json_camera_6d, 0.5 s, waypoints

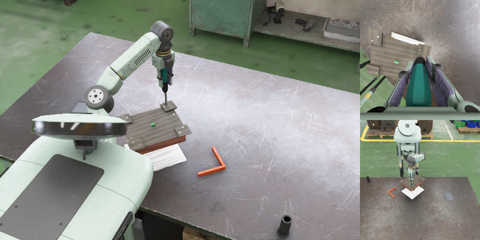R -67 -166 1779, 1 72 69, 77 -45 46, 27. Base. Camera 1448, -1 -73 -69
{"arm": {"position": [-0.067, -0.166, 1.779], "rotation": [-0.643, -0.522, 0.560, 0.766, -0.451, 0.459], "gripper": 0.027}, "base": [0.000, 0.000, 0.000]}

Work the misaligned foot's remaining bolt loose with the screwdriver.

{"arm": {"position": [-0.071, -0.166, 1.786], "rotation": [-0.643, -0.518, 0.564, 0.766, -0.446, 0.464], "gripper": 0.000}, "base": [0.000, 0.000, 0.000]}
